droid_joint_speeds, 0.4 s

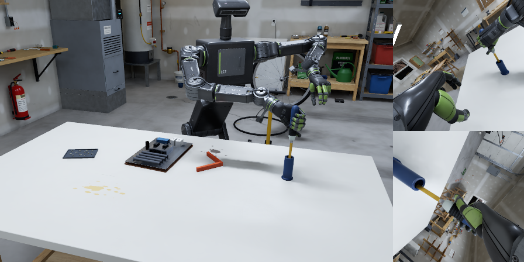R joints 72 19 -80 73 12 -38 -22, 731 -53 999, 90 -34 -27, 30 94 -17, 0, tips 65 97 77, 21 45 88, 5 44 84, -11 43 79, -29 48 76. L joints 115 68 -123 122 40 -39 67, 521 239 1020, 33 -10 -94, -91 24 -34, 60, tips 15 -9 124, 24 -85 126, 6 -84 125, -10 -40 66, -21 -39 60. Torso joints 429. Base. Camera 1731 -892 1476, -86 36 -36, 39 92 0

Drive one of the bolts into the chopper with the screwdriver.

[0.14, 0.03, 0.01, 0.08, 0.19, -0.09, -0.10, 0.99, 0.000, 0.000, 0.000, 0.000, -0.004, -0.001, 0.000, -0.004, -0.002, 0.000, -0.003, -0.002, 0.001, -0.003, -0.002, 0.00, 0.00, 0.00, 0.00, 0.00, 0.00, 0.00, 0.38, 0.000, 0.000, 0.000, 0.000, 0.000, 0.000, 0.000, 0.000, 0.000, 0.000, 0.000, 0.000, 0.000, 0.000, 0.000, 0.000, 0.000, 0.000, 0.000]
